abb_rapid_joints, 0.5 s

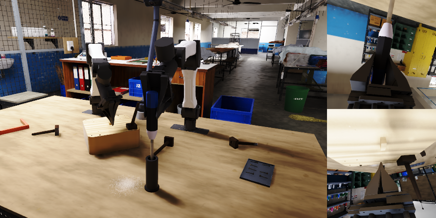R joints 44 22 86 36 80 -14, 386 49 866, 28 53 -80, -88 47 0, 0. L joints -4 12 84 20 90 0, 584 335 1009, 90 6 -44, -7 100 0, 33. Camera 1135 604 1220, -88 -37 -30, -39 92 2
T_ROB_R: MoveAbsJ [44.5,22.2,86.1,36.3,79.6,-13.8], vmax, fine, tool0;
T_ROB_R: g_MoveTo 0.0;
T_ROB_L: MoveAbsJ [-3.8,12.0,84.3,19.7,90.1,0.3], vmax, fine, tool0;
T_ROB_L: g_MoveTo 33.5;

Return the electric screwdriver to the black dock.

T_ROB_L: MoveAbsJ [-3.8,11.6,93.9,10.7,90.1,0.3], vmax, fine, tool0;
T_ROB_L: g_MoveTo 23.5;
